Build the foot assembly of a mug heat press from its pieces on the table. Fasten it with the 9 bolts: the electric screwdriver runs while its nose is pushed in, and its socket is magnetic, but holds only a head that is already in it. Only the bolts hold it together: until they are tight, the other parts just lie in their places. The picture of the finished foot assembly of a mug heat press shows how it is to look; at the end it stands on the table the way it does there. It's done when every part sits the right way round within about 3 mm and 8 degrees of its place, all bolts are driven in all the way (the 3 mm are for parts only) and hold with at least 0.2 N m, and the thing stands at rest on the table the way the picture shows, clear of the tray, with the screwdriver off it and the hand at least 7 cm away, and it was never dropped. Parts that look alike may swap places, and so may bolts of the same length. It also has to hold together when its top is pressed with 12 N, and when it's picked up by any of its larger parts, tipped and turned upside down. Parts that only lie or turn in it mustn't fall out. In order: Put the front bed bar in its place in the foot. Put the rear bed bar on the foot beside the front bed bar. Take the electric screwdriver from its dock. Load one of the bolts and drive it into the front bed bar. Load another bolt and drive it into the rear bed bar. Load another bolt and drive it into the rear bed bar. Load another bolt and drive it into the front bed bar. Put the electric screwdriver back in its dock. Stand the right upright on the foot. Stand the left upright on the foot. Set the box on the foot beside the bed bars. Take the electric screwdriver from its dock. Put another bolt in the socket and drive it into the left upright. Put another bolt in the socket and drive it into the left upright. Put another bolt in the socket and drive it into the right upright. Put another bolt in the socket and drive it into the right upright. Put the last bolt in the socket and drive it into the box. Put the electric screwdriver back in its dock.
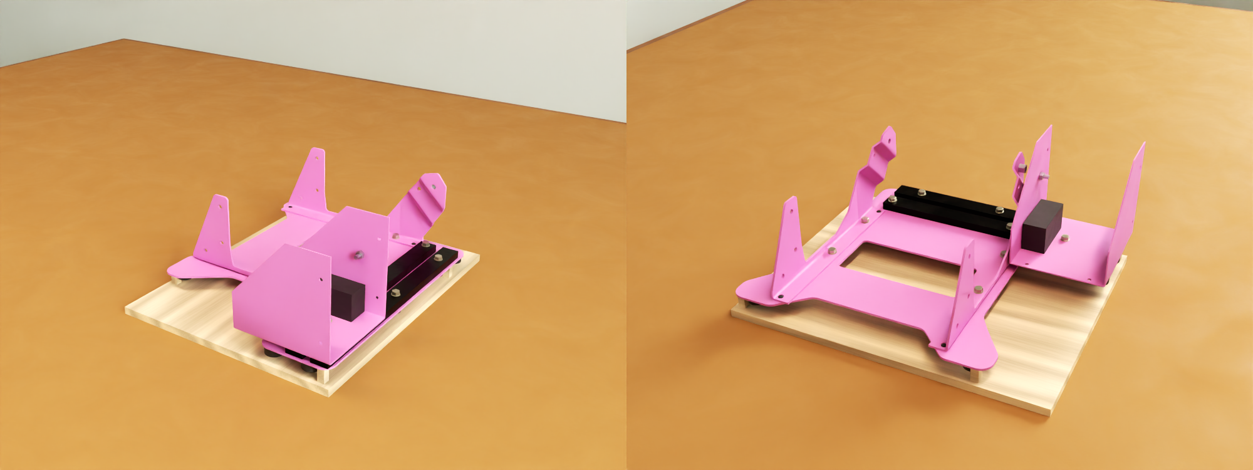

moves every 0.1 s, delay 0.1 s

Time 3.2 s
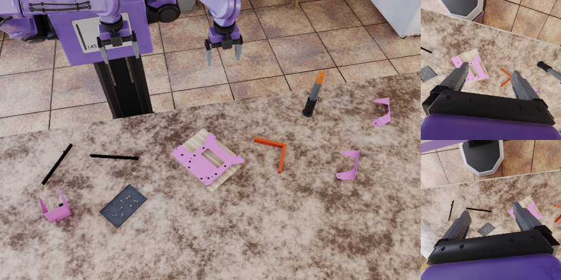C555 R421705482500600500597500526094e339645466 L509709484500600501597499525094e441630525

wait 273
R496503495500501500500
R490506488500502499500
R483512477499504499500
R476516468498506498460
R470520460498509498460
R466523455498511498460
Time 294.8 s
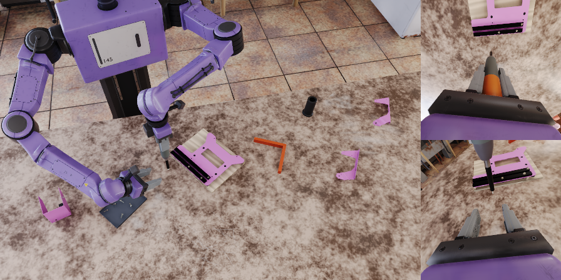C555 R444779406558558557570499429050e346715416 L459740416500600499550499413030e514680480

R439466479483499518500 L545494529500500500500
R438466479482499519500 L539502525
R437467479481499520500 L530510520500500499500
R436467479480500521500 L519516513
R436467479480500521500 L510518507
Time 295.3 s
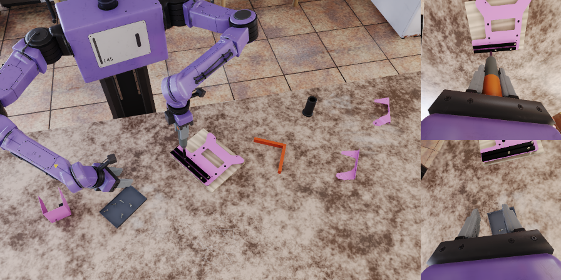C555 R418765397540583539571499429050e326695419 L475739427500600499550499413030e528680494

R436466479480500521500 L504513503
R437465478481500520500
R437465478482500519500
R438466478484500518500
R441468480486500516500
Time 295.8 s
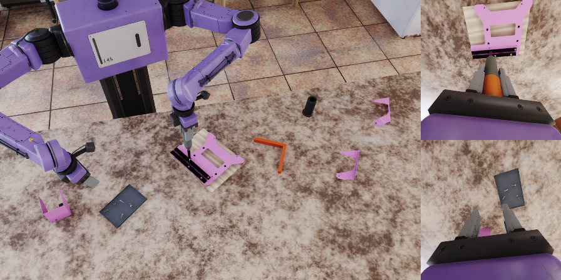C555 R393752389516598514570499429050e313685427 L477743428500600499550499413030e528682495

R446471482489500513500
R454474484491500510500
R464479487494500507500
R477486492496500505500
hold
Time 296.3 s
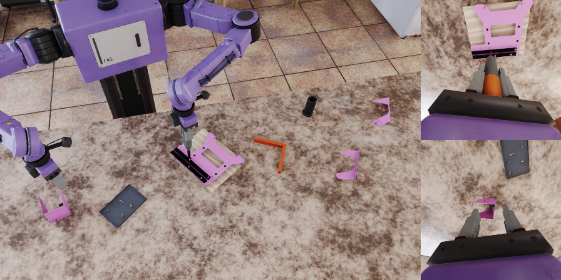C555 R374741382502600500570499429050e306683433 L477743428500600499550499413030e528682495

hold
hold
hold
hold
hold
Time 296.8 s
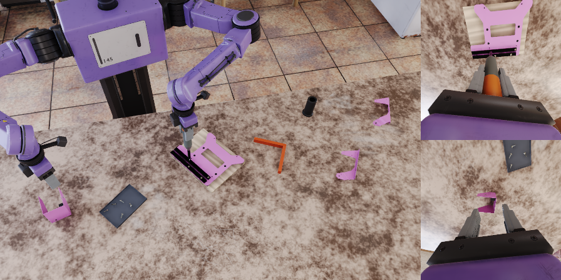C555 R372740382500600499570500429050e306683434 L477743428500600499550499413030e528682495

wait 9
L499501500
L499503500
L499505500
L500505500
L500504500
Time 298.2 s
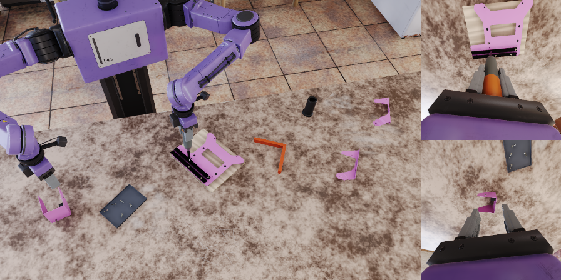C555 R372740382500600499570500429050e306683434 L477744428500600499550499413030e528682494

L500503500
L500502500
hold
hold
L500501500
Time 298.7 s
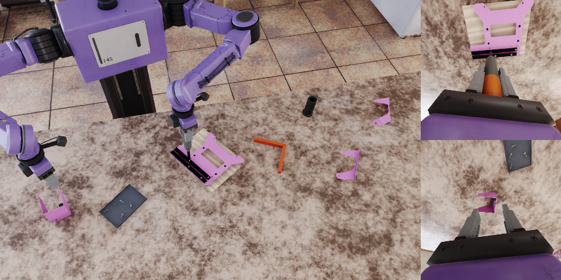C555 R372740382500600499570500429050e306683434 L477745428500600499550499413030e528682494

hold
hold
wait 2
Le499495500
hold
hold
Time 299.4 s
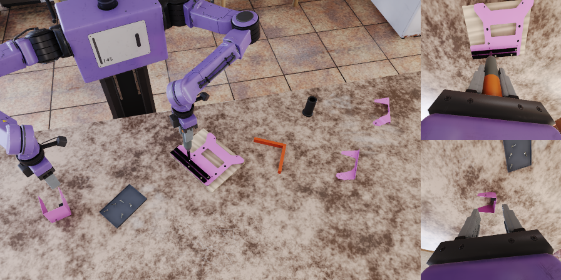C555 R372740382500600499570500429050e306683434 L477745428500600499550499413030e528681494

hold
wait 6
L501501499
L501500498
hold
L502500499
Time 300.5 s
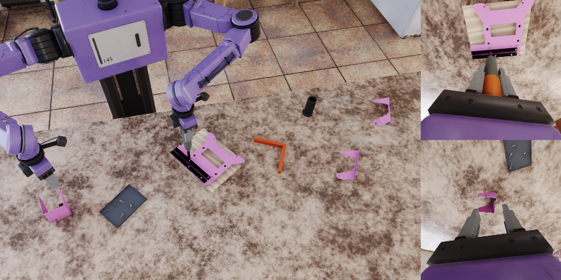C555 R372740382500600499570500429050e306683434 L477745428500600499550499413030e528681494

L502500500
L502500501
L501500502
L500500502
L499500502
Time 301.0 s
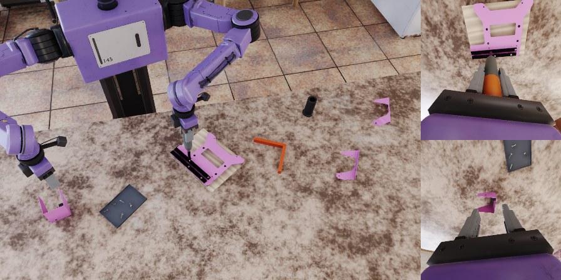C555 R372740382500600499570500429050e306683434 L477745428500600499550499413030e528681495

L498500502
L498500501
L498499500
L498499499
L498500499
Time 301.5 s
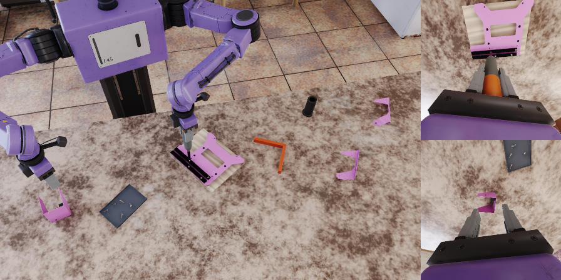C555 R372740382500600499570500429050e306683434 L477745428500600499550499413030e528681494

L499501498
hold
L501501498
L501501499
L502501500
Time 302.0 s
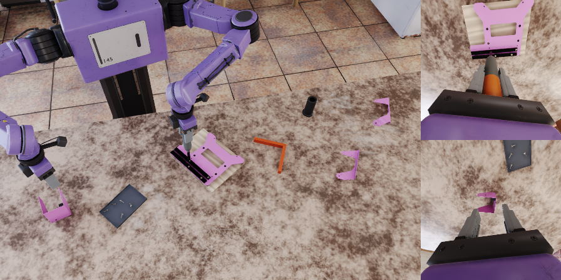C555 R372740382500600499570500429050e306683434 L477746427501600499549499413030e527681493

hold
L501500501
L500500501
L499500501
hold
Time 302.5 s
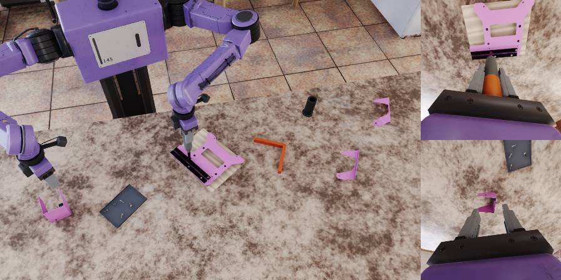C555 R372740382500600499570500429050e306683434 L477746428500600499550499413030e528682494

hold
hold
hold
hold
Le499493500
hold
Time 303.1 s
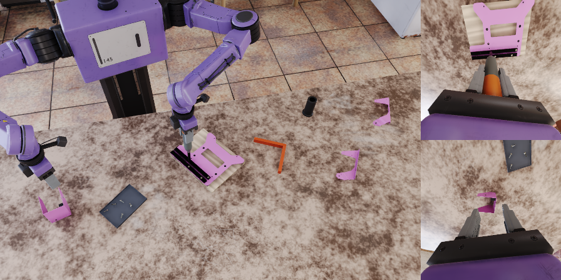C555 R372740382500600499570500429050e306683434 L477747428500600499550499413030e528681494

hold
hold
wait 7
L500501500
L500504500
L500506500
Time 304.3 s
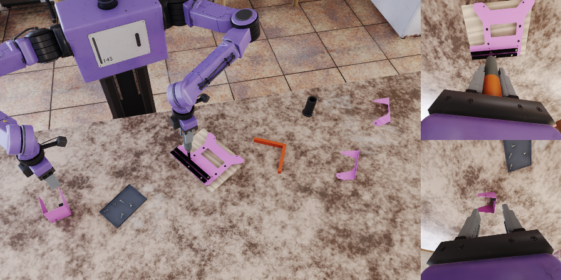C555 R372740382500600499570500429050e306682434 L477747428500600499549499413030e528680494

L500507500
hold
hold
L500504500
hold
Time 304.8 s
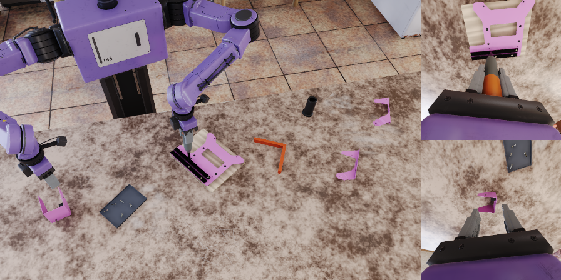C555 R372740382500600499570500429050e306682434 L477748428501600499549499413030e527680494

L500504500
L500505500
hold
hold
hold
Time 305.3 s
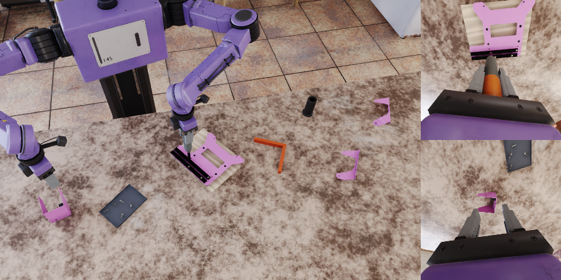C555 R372740382500600499570500429050e306682434 L477748428501600499550499413030e527680493

hold
hold
hold
hold
hold
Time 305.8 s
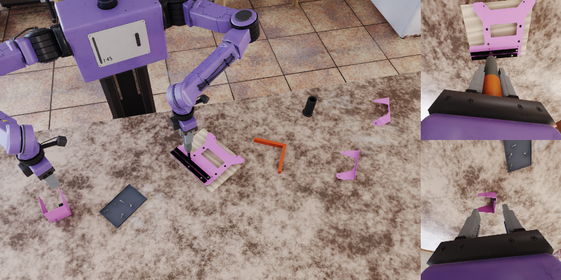C555 R372740382500600499570500429050e306682434 L477748428501600499550499413030e527681493

L500504500
L500505500
hold
hold
hold
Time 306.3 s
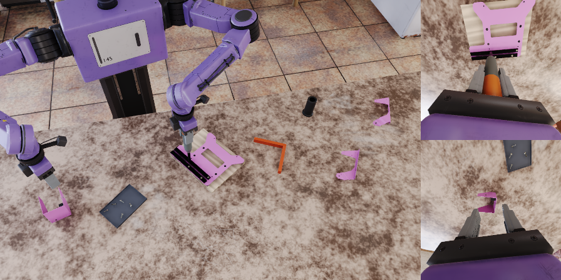C555 R372740382500600499570500429050e306682434 L477748428501600499550499413030e527681493

hold
hold
L500505500
hold
hold
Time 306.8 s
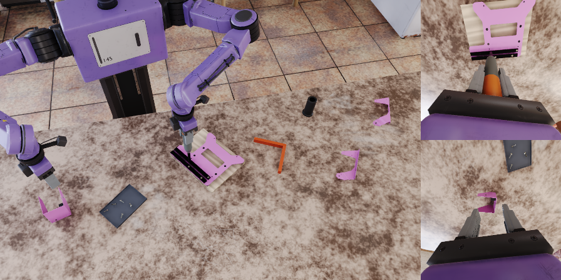C555 R372740382500600499570500429050e306682434 L477748428501600499550499413030e527681493

hold
hold
L500505500
hold
hold
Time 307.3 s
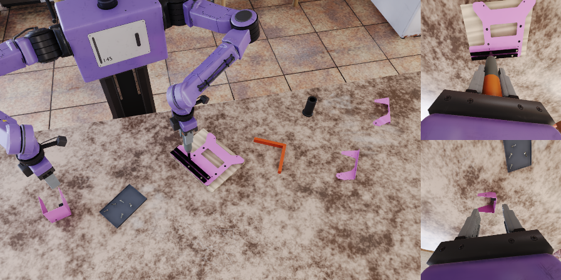C555 R372740382500600499570500429050e306682434 L477749428501600499550499413030e527681493

hold
L500505500
hold
hold
hold
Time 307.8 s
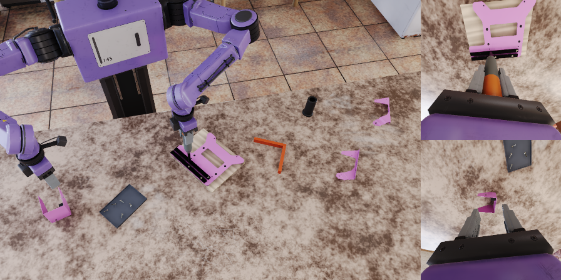C555 R372740382500600499570500429050e306682434 L477749428501600499550499413030e527681493

hold
L500505500
hold
L500505500
hold
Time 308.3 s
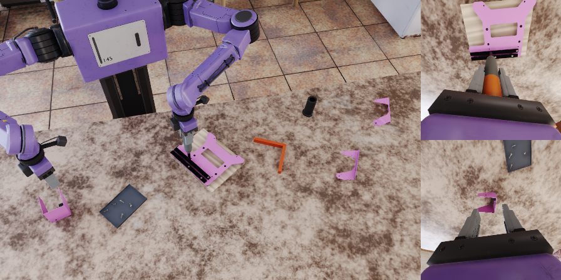C555 R372740382500600499570500429050e306682434 L477749428501600499550499413030e527681493

hold
hold
hold
hold
Le499495500
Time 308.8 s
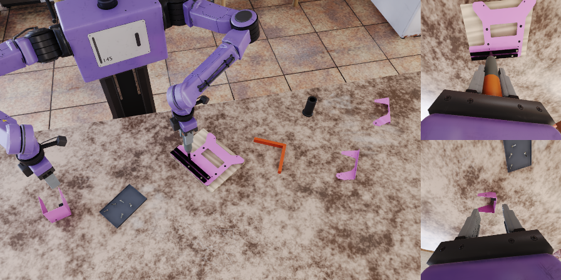C555 R372740382500600499570500429050e306682434 L477749428501600499550499413030e527681493

hold
L500503500500498501500
L500502500500496501500
L500500500500495501500
L500499500500494501500
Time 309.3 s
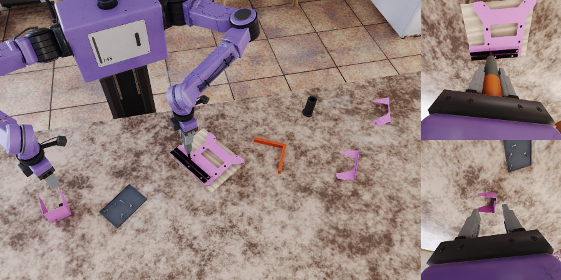C555 R372740382500600499570500429050e306682434 L477749428501600499552499414030e527679493

L500498500
L500498500
L500497500
L500496500
L500495500
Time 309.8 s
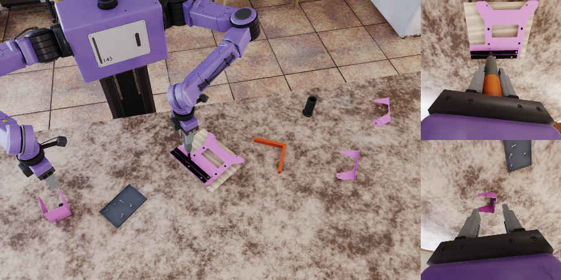C555 R372740382500600499570500429050e306682434 L477748428500600499555499417030e527679494

L499494500
L499494500
hold
hold
R500500500
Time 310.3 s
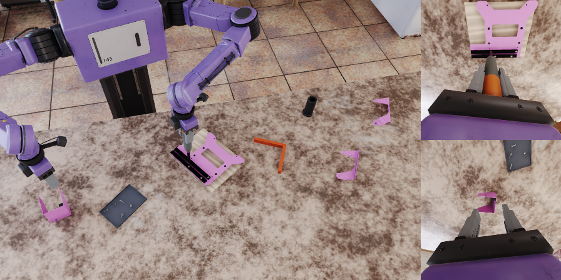C555 R372740382500600499570500429050e306682434 L477747428500600499555499417030e527678494

hold
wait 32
L500498501
L501490501
L504480503500499499500
L515472508500496499500
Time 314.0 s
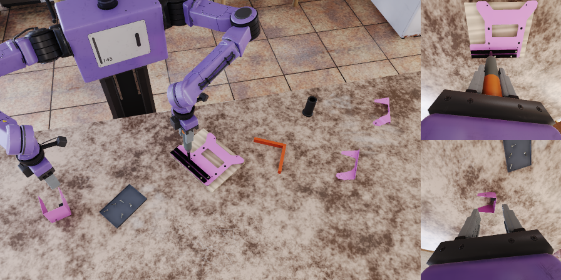C555 R372740382500600499570500429050e306682434 L477746428500600499555499417030e527678494

L527470514500493500500
L542475521500489500500
L552482527500486500500
L558489530500483500500
L560492532500481500500
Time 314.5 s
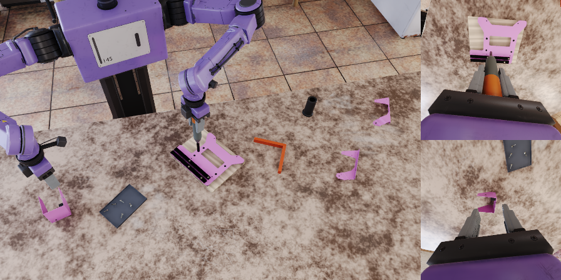C555 R372740382500600499570500429050e306682434 L488736433500600499563499423030e532674504

L560492531500479500500
L561492532501478500500
L561493531501477500500
L562493532501476500500
L561493532501475499500
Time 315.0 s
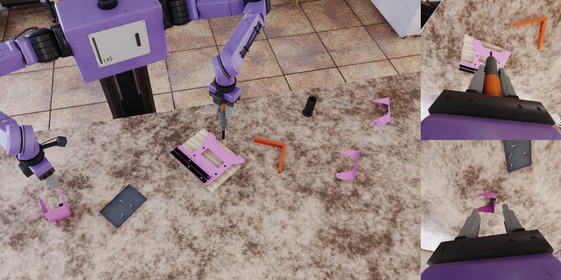C555 R372740382500600499570500429050e306682434 L512733445500600499582499443030e539677525

L561492532500474499500
L561492532500473499500
L562492533500473500500
L562492533501473500500
L561493533501473500500
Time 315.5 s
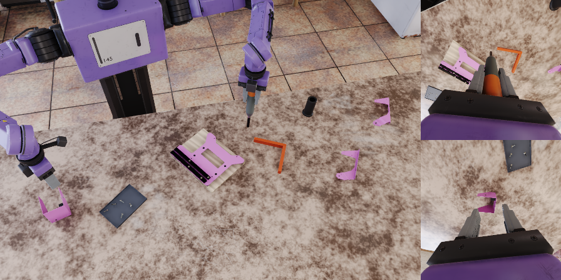C555 R372740382500600499570500429050e306682434 L539730459501600499598499479030e541682544

L561494532501473500500
L561493531500473500500
L561493530500474499500
L562491530500475499500
L562491530501476499500
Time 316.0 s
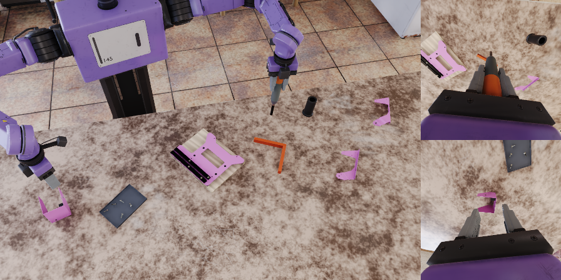C555 R372740382500600499570500429050e306682434 L563728471501600499599499515030e540686552

L562490530501477499500
L561491531501478500500
L560493531500480499500
L558494529500482499500
L554495527500485499500
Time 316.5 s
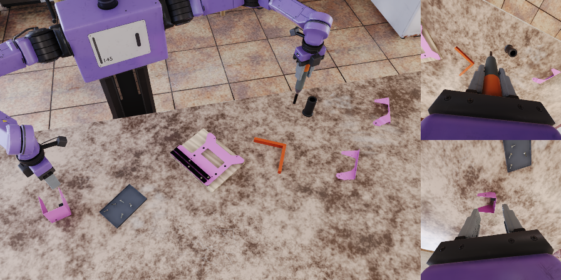C555 R372740382500600499570500429050e306682434 L587725483500600500590500544030e540685551

L547499523501488499500
L539504518501491499500
L527510512501494499500
L516515507500496499500
L507513504
